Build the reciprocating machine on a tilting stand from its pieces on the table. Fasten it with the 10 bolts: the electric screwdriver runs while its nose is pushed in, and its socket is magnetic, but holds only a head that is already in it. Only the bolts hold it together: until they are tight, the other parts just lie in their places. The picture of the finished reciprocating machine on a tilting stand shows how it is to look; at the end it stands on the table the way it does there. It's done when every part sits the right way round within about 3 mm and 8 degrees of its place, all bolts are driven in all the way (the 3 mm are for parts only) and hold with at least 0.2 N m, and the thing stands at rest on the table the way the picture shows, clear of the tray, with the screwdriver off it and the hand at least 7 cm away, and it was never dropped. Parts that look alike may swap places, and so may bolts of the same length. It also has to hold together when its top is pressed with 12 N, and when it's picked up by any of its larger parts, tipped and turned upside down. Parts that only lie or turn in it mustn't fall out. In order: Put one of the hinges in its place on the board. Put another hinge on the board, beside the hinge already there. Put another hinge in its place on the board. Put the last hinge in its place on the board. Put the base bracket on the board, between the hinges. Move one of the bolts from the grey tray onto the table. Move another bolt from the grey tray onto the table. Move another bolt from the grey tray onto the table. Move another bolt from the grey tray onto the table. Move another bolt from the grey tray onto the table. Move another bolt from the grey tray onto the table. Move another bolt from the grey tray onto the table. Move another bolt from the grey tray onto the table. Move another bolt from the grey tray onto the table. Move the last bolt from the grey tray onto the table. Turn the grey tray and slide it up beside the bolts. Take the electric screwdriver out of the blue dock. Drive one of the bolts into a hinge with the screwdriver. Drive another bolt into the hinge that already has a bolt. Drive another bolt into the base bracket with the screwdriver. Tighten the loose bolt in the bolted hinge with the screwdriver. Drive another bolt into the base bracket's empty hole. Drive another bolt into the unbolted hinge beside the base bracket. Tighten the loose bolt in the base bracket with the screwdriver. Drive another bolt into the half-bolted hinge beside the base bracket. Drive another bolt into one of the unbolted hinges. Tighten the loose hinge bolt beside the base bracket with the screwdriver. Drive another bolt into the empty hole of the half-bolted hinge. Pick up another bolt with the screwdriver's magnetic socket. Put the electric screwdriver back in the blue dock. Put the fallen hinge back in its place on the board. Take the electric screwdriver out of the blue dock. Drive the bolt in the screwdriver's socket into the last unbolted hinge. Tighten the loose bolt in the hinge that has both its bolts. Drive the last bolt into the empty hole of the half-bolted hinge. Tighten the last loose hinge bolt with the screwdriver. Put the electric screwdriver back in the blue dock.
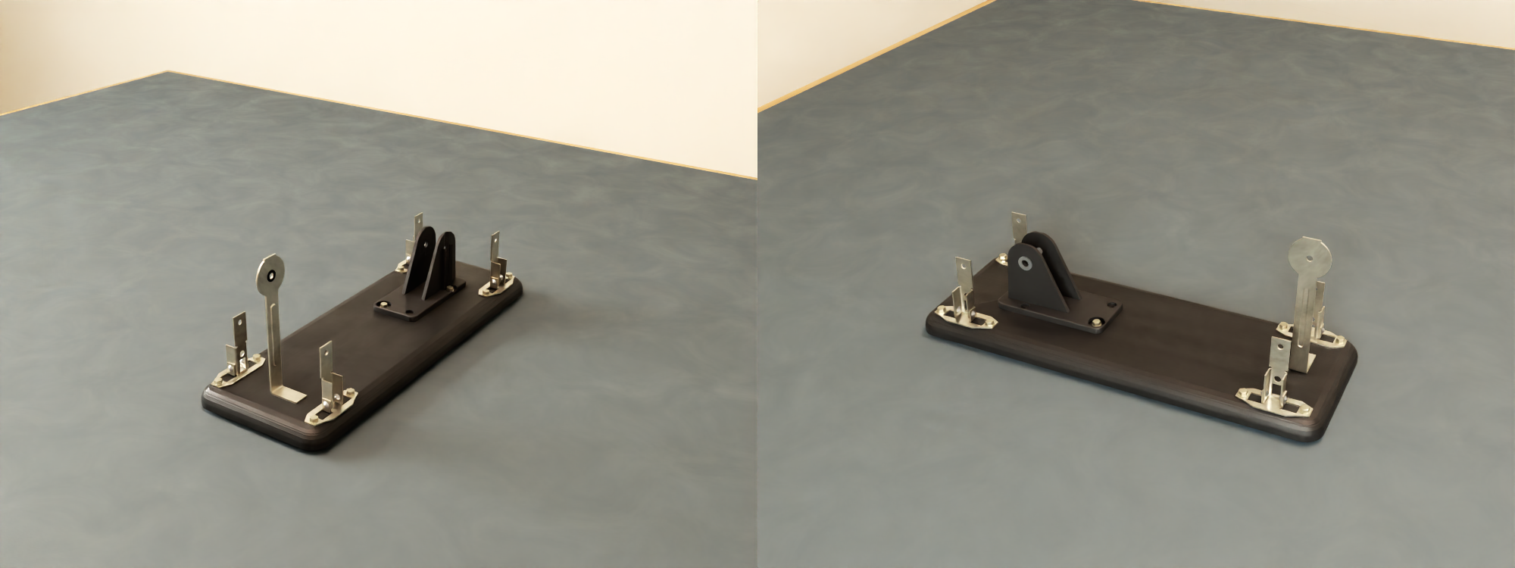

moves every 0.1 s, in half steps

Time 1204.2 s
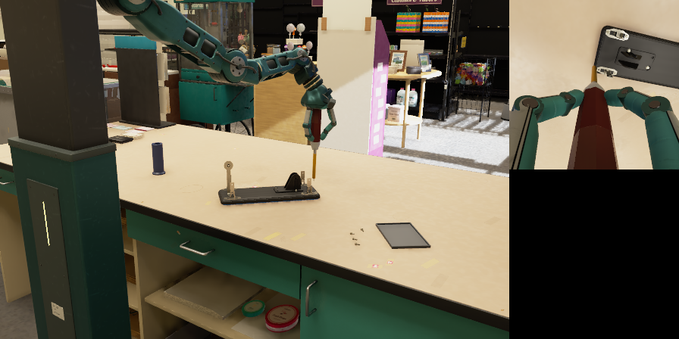C517 R548589645498600504401497516024t500478651i518511651m484509651e482530602

Ri481476485m517479486
Ri481476485m517479486
Ri481476485m517479486
Ri481476485m517479486
Ri481476485m517479486
Ri481476485m517479486
Ri481476485m517479486
Ri481476485m517479486
Ri481476485m517479486
Ri481476485m517479486
Ri481476485m517479486
Ri481476485m517479486
Ri481476485m517479486
Ri481476485m517479486
Ri481476485m517479486
